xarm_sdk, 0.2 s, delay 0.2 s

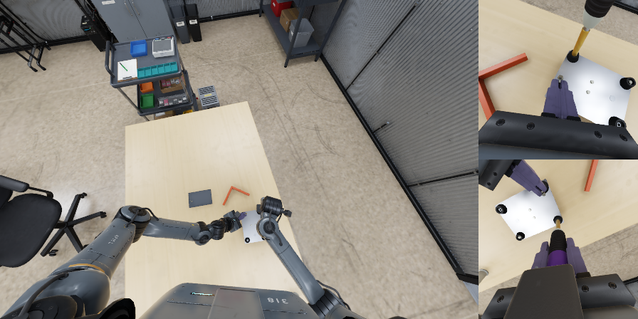R 278 -115 207, 0 1 -100, 100 0 0, 29. L 251 -16 95, 37 -58 -73, -85 -52 -2, 3. Base. Camera 216 4 1055, 36 2 -93, 7 -100 0
right.set_servo_cartesian([277.8, -115.3, 206.6, -179.9, -0.4, 89.7])
right.set_gripper_position(266)
left.set_servo_cartesian([251.1, -16.4, 95.3, -178.1, -43.2, -60.0])
left.set_gripper_position(26)
base.move(0.0, 0.0, 0.0)

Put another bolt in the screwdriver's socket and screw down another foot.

right.set_servo_cartesian([275.7, -116.6, 201.2, -179.9, 0.2, 89.6])
right.set_gripper_position(0)
left.set_servo_cartesian([235.8, -62.8, 99.1, -180.1, -50.0, -57.1])
left.set_gripper_position(2)
base.move(-0.1, -0.1, 0.0)
